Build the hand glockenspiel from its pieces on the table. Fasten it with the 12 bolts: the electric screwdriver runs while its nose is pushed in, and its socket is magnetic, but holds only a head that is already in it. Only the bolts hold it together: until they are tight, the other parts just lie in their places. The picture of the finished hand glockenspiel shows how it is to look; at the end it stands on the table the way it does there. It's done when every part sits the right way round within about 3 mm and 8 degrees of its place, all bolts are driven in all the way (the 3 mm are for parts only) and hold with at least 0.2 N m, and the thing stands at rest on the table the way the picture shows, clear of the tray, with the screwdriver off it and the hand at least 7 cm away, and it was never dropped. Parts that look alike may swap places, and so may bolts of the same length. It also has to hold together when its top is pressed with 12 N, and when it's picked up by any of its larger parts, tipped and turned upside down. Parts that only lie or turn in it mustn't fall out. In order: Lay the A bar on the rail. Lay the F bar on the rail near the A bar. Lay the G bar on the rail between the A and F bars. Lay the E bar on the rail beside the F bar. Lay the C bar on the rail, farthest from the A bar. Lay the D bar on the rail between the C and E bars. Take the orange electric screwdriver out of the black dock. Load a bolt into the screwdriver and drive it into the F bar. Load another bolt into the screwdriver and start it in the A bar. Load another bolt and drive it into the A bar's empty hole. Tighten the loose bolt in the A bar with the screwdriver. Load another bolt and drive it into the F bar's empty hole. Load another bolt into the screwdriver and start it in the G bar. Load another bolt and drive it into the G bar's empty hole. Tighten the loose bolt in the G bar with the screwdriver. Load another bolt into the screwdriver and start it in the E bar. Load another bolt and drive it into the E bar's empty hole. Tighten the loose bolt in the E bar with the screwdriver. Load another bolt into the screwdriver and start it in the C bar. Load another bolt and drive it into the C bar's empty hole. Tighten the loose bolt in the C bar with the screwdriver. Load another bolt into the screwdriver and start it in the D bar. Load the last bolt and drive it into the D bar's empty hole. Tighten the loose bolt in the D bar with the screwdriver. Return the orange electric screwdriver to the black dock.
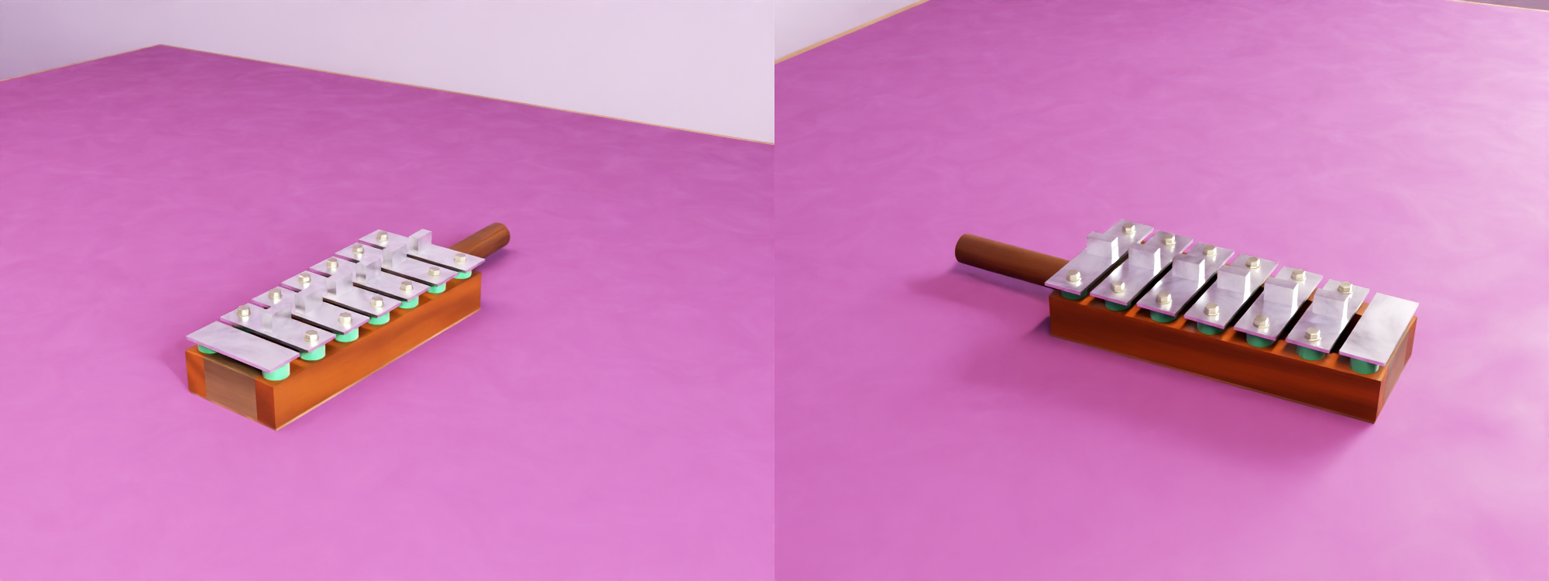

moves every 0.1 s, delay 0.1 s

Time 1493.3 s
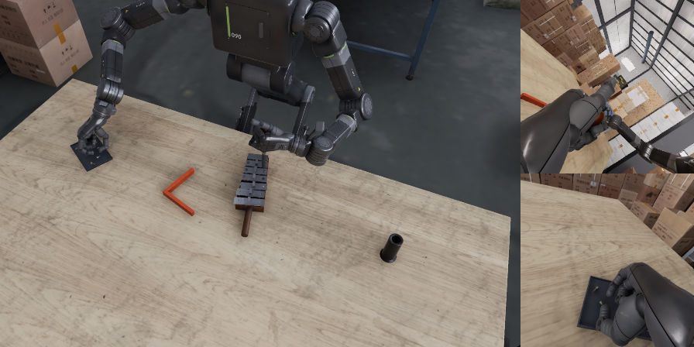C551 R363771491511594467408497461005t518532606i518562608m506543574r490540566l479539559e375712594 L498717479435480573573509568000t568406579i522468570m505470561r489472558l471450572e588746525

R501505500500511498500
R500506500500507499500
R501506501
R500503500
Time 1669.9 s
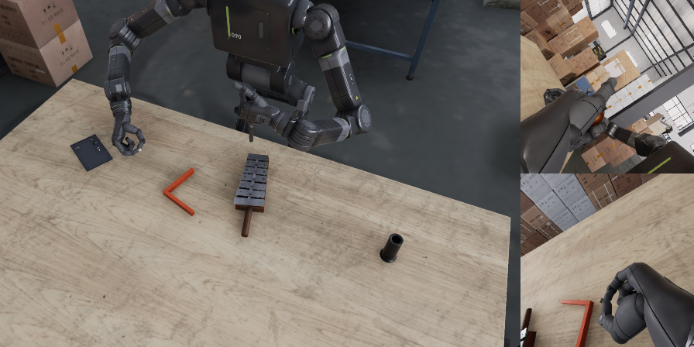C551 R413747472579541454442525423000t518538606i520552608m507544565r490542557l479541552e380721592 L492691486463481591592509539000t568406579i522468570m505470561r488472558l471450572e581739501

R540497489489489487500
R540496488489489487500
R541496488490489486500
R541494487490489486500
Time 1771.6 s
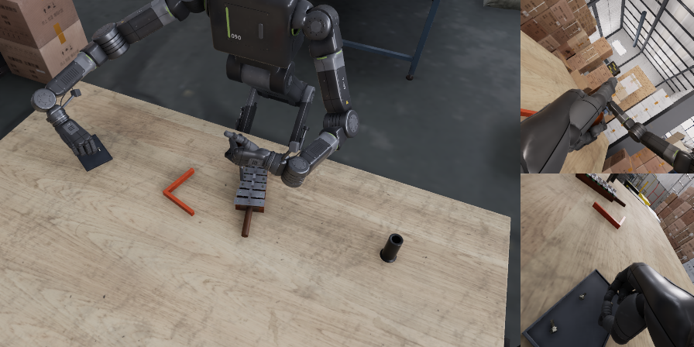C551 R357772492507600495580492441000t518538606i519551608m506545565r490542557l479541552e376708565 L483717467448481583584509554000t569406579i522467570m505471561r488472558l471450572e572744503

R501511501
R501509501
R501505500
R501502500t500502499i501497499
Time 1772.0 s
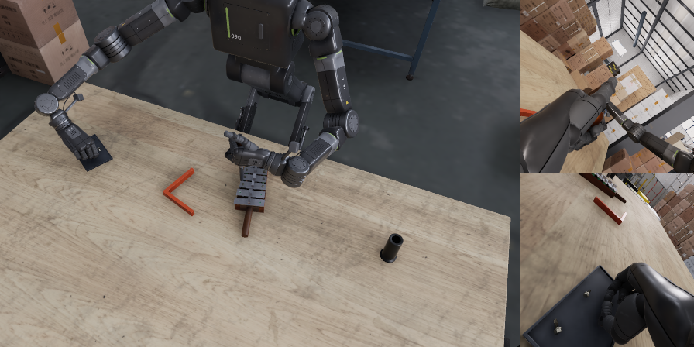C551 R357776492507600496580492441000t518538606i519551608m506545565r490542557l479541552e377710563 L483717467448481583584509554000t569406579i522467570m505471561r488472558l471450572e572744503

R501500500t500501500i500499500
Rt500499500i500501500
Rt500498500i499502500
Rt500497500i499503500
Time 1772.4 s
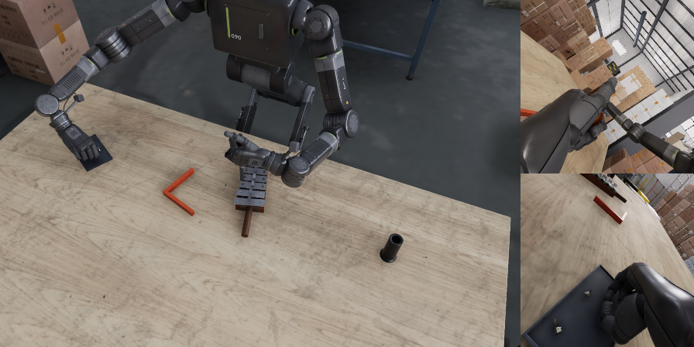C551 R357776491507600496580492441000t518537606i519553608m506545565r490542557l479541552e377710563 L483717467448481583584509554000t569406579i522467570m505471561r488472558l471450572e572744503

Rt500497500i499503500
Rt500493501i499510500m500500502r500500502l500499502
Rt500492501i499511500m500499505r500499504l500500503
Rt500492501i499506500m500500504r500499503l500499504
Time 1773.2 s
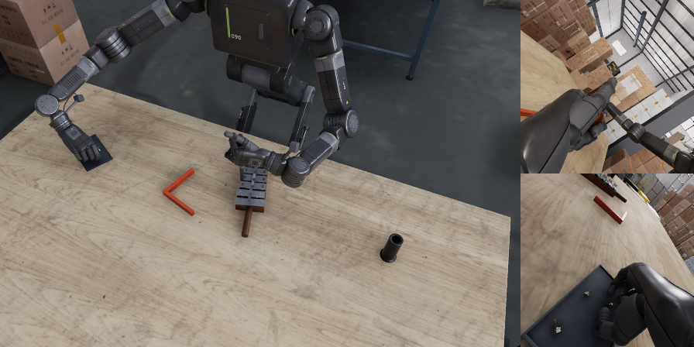C551 R358776491507600496580492441011t517527606i518563608m506544573r490541562l478540556e377710563 L483717467448481583584509554000t569406579i522467570m505471561r488472558l471450572e572744503

R501488501t500501500r500500502l500500502
R501486501t500504500r500500502
R501488501t500506499r500500502
R501492501r500499502l501499501
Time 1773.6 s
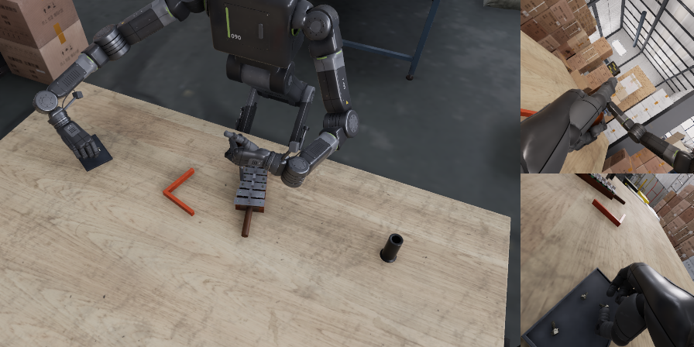C551 R358772492507600496580492441008t518530606i518562608m506544574r490541565l478540558e376708566 L483717467448481583584509554000t569406579i522467570m505471561r488472558l471450572e572744503

Rt500502500
hold
R501498500
hold
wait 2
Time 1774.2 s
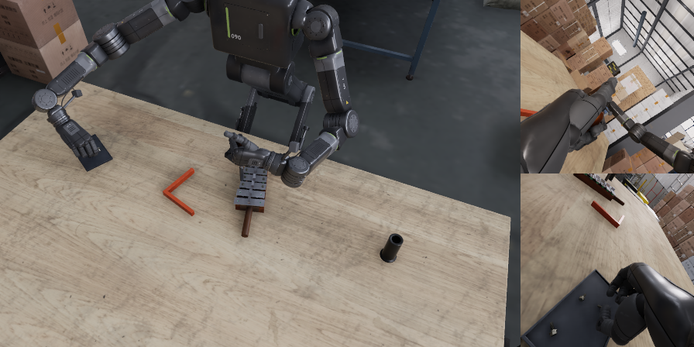C551 R358771492507600496580492441006t517532606i518562608m506544574r490540566l479539559e376708566 L483717467448481583584509554000t569406579i522467570m505471561r488472558l471450572e572744503

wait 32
R501498500500502500500
R500498500500504500500
R500498501499508499500
R500498502499512498500
R500497502500515497500
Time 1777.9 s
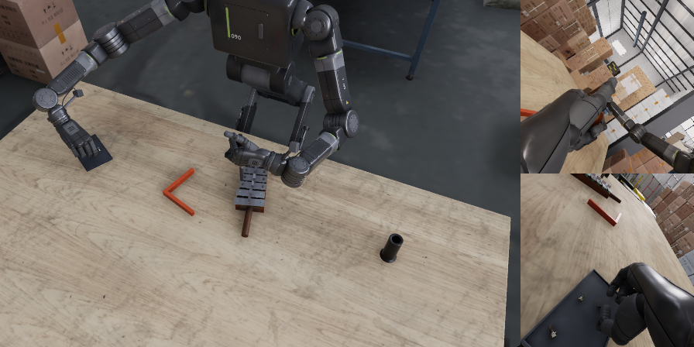C551 R357771491507600495575491435006t517532606i518562608m506544574r490540566l479539559e375709570 L483717467448481583584509554000t569406579i522467570m505471561r488472558l471450572e572744503

R500497501500518496500
R500498501499519496500e496498523
R500498501499520496500
R500498501500520496500
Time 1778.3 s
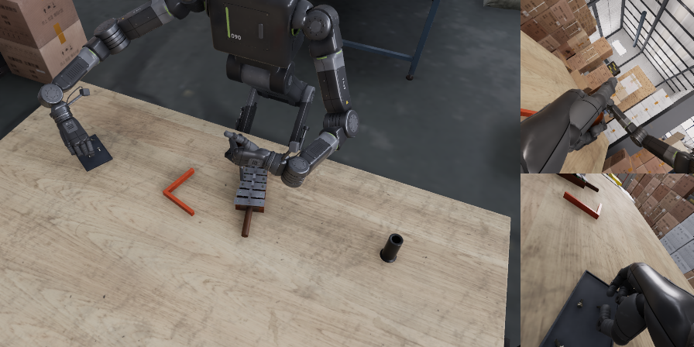C551 R357771492511599492556487418006t518532606i518562608m506544574r490540566l479539559e374708579 L483717467448481583584509554000t569406579i522467570m505471561r488472558l471450572e572744503

R501498501500520496500
R501498501499520497500
R501498502499519497500
R501498502499520496500
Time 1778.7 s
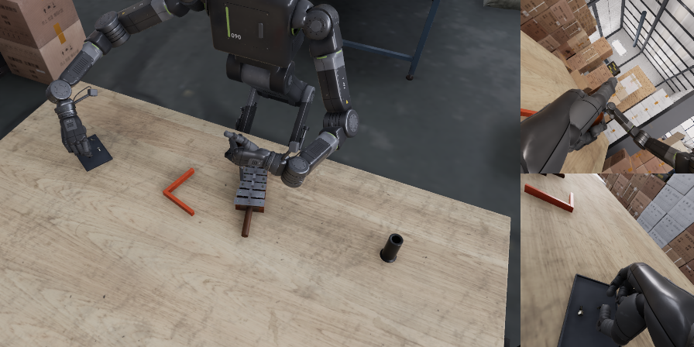C551 R357770492514598488527484405006t518532606i518562608m506544574r490540566l479539559e373707588 L483717467448481583584509554000t569406579i522467570m505471561r488472558l471450572e572744503

R501499501500520496500
R501500501500520496500
R501500501499519496500
R501500501499519496500
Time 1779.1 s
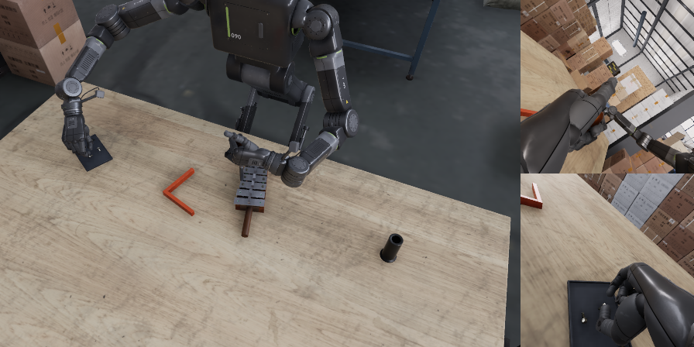C551 R357770492515598484502484401006t518532606i518562608m506544574r490540566l479539559e372705594 L483717467448481583584509554000t569406579i522467570m505471561r488472558l471450572e572744503

R500500501500520497500
R500500501500520497500
R501500500500520496500
R501500501500520496500
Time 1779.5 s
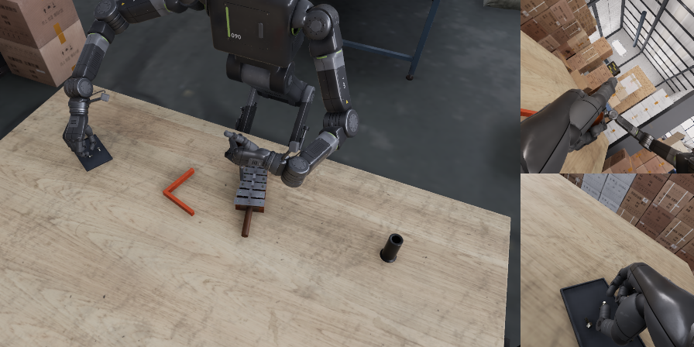C551 R357771492515597479474484405006t518532606i518562608m506544574r490540566l479539559e371701597 L483717467448481583584509554000t569406579i522467570m505471561r488472558l471450572e572744503

R501499500500520496500
R501500501499520496500
R500500501499520496500
R500500501500520496500
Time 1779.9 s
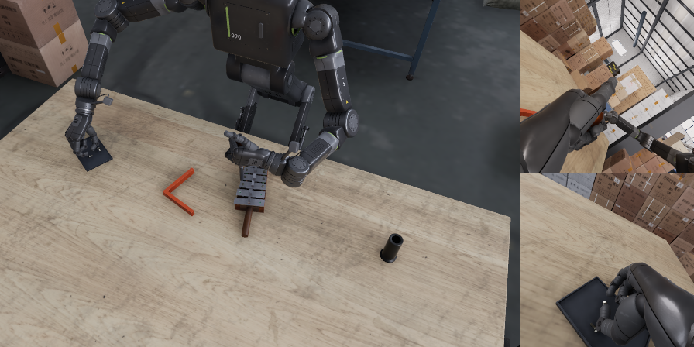C551 R357771492514596475448486416006t518532606i518562608m506544574r490540566l479539559e372703599 L483717467448481583584509554000t569406579i522467570m505471561r488472558l471450572e572744503

R501498500500520496500
R501498500500521497500
R501498500500520497500e504511497
R501499500500520497500
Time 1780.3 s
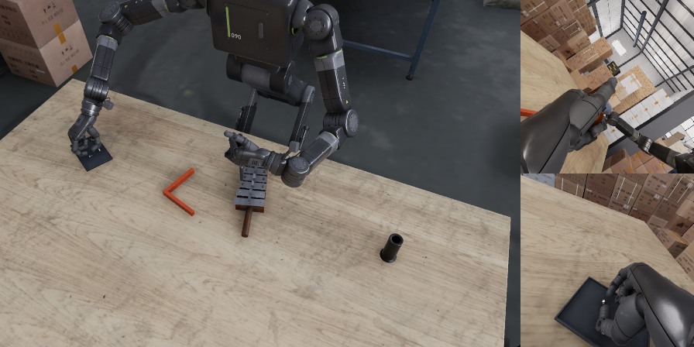C551 R357771492512595471426489434006t518532606i518562608m506544574r490540566l479539559e374708599 L483717467448481583584509554000t569406579i522467570m505471561r488472558l471450572e572744503

R502499499500520496500
R502499500500520496500
R501497500500519496500
R501497501500519497500
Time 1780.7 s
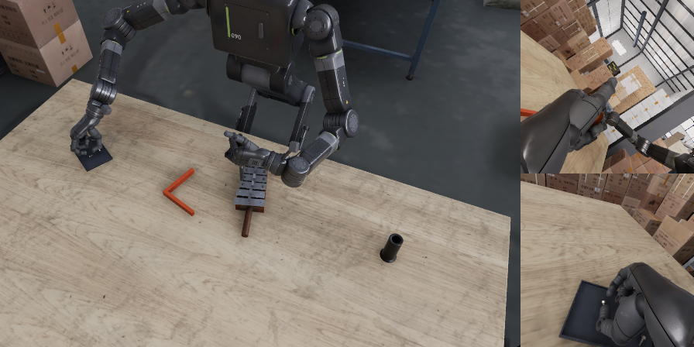C551 R356771492508594468410493457006t518532606i518562608m506544574r490540566l479539559e376714596 L483717467448481583584509554000t569406579i522467570m505471561r488472558l471450572e572744503

R501498500500519497500
R501500500500519497500
R501501500500517497500
R502503501500514497500
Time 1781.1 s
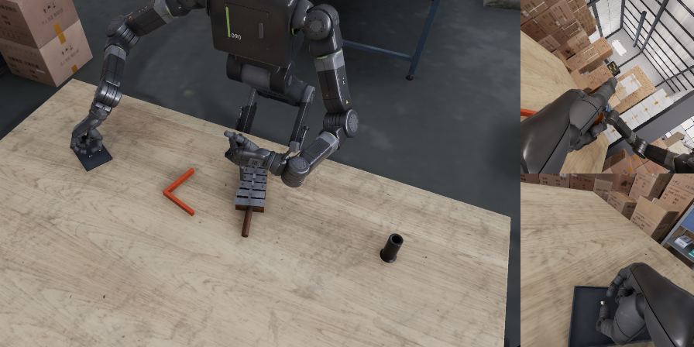C551 R356771492504594466401498485006t518532606i518562608m506544574r490540566l479539559e379719591 L483717467448481583584509554000t569406579i522467570m505471561r488472558l471450572e572744503

R502505501500510498500e503505493
R501506500
R501505500
R501503500500500500500
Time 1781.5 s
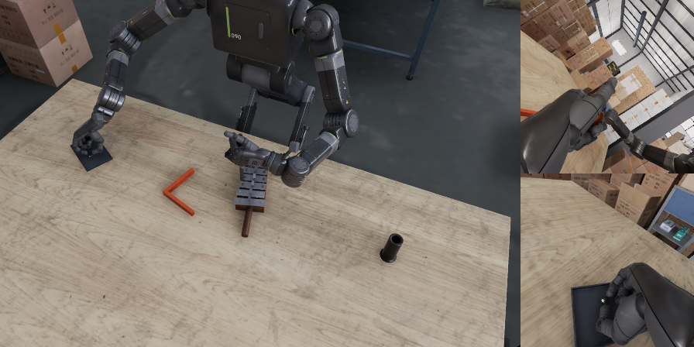C551 R357773491502594465400500494006t518532606i518562608m506544574r490540566l479539559e380721589 L483717467448481583584509554000t569406579i522467570m505471561r488472558l471450572e572744503

hold
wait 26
R500499501
R499500501500501500500
R499502502
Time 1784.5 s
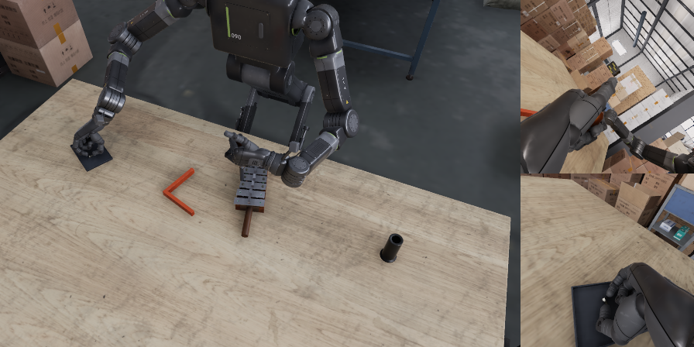C551 R356774492502594465400500494006t518532606i518562608m506544574r490540566l479539559e380721589 L483717467448481583584509554000t569406579i522467570m505471561r488472558l471450572e572744503

R500504501
R500504501
R500503501
R500501501
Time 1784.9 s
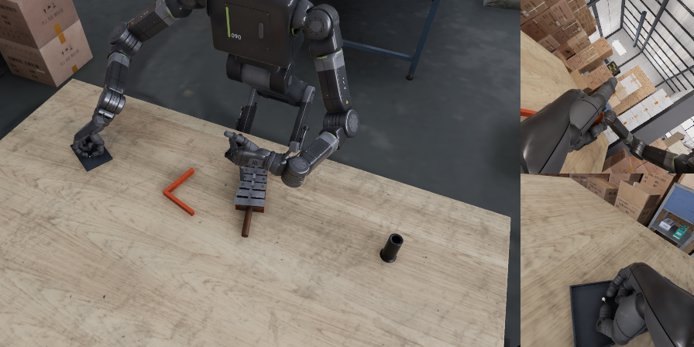C551 R356776492502594465400500495006t518532606i518562608m506544574r490540566l479539559e380721589 L483717467448481583584509554000t569406579i522467570m505471561r488472558l471450572e572744503

hold
Rt500501500i500497500
R501500500t500504500i501495500
Ri501495500
Ri501495500
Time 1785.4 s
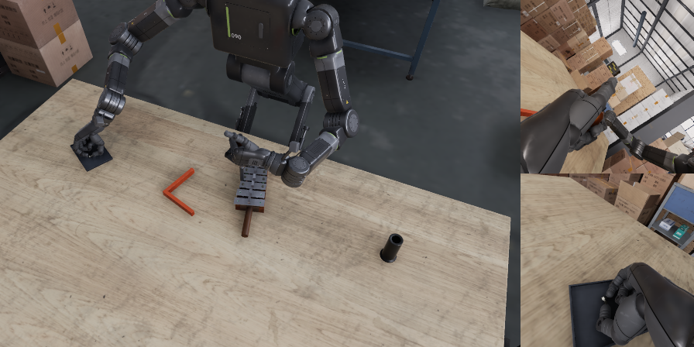C551 R356776492502594465400500495002t518534606i518559608m506544574r490540566l479539559e380722589 L483717467448481583584509554000t569406579i522467570m505471561r488472558l471450572e572744503

Rt500502500i501495500
Rt500502500i500495500
Rt500502500i500495500
Rt500503500
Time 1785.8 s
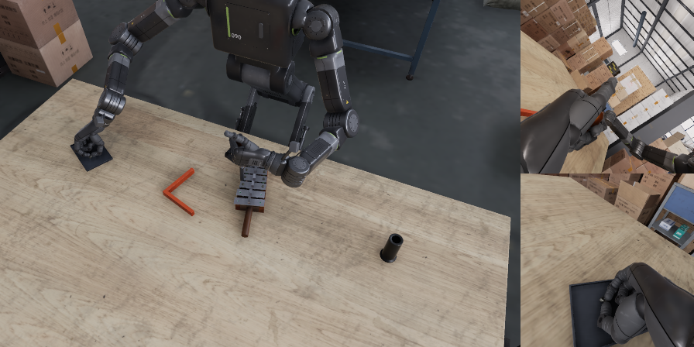C551 R356776492502594465400500495000t518537606i519553608m506544574r490540566l479539559e380722589 L483717467448481583584509554000t569406579i522467570m505471561r488472558l471450572e572744503

hold
R500498500t500500499i501498499
R500497500t500502498i501496497m500500498r500500498l500500498
R500494500t500503498m500500497r500500497
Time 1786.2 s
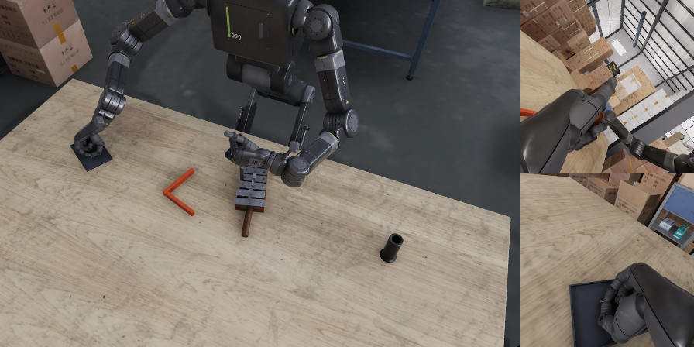C551 R356776492502594465400500495000t518537606i519552608m506544574r490540566l479539559e380722589 L483717467448481583584509554000t569406579i522467570m505471561r488472558l471450572e572744503

R500491501t500504498i500496497m500500497l500500497
R500492501m500500497r500500497
R501494500i501496498m500500497r500500497l500500498
R501496500m500500497l500501498
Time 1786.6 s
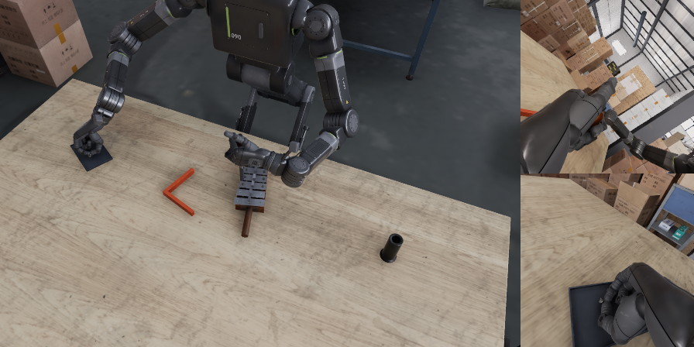C551 R356774492502594465400500495000t518537606i519551608m506544570r490540562l479539556e380721589 L483717467448481583584509554000t569406579i522467570m505471561r488472558l471450572e572744503

Rm500500497r500500497l500501498
Rm500500497l500501498
Rm500500497r500501498l500501498
Rm500501498
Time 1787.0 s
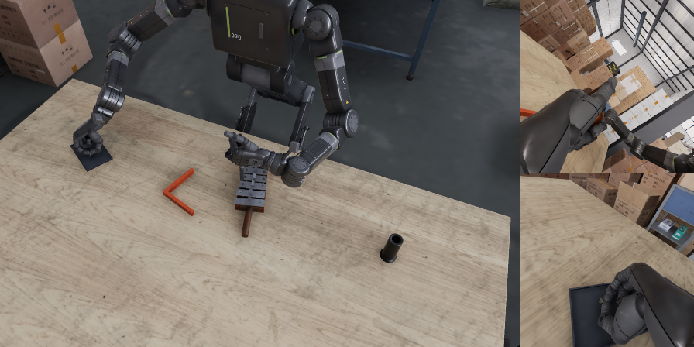C551 R356773492502594465400500495000t518537606i520551608m506544566r490540559l479540554e380721589 L483717467448481583584509554000t569406579i522467570m505471561r488472558l471450572e572744503

hold
Rr499501499
hold
Rr500501499
Rt501504498
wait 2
